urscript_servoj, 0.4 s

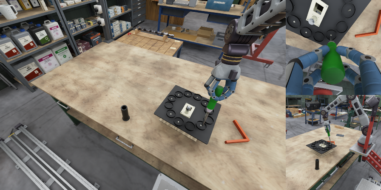R joints -17 29 103 -4 64 82, 714 123 285, -24 -13 -96, 44 -90 1, 11, tips 21 -14 144, 18 13 145, -18 4 141, -18 -5 142. Torso joints 475. Base. Head 30 48. Camera 248 229 684, 58 33 -74, 50 -87 0
servoj([-0.2881, 0.5036, 1.7935, -0.0646, 1.1126, 1.4345])
rq_move(233)
set_thumb([0.021, -0.014, 0.144])
set_index([0.018, 0.013, 0.145])
set_middle([-0.018, 0.004, 0.141])
set_ring([-0.018, -0.005, 0.142])
set_torso([0.475])
set_base([0.000, 0.000, 0.0000])
set_head([0.5185, 0.8375])

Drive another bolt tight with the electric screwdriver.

servoj([-0.3261, 0.3820, 1.9718, -0.1149, 0.9386, 1.5028])
rq_move(255)
set_thumb([0.018, 0.012, 0.129])
set_index([0.018, -0.026, 0.118])
set_middle([-0.018, -0.025, 0.120])
set_ring([-0.018, 0.025, 0.119])
set_base([0.000, 0.000, 0.0001])
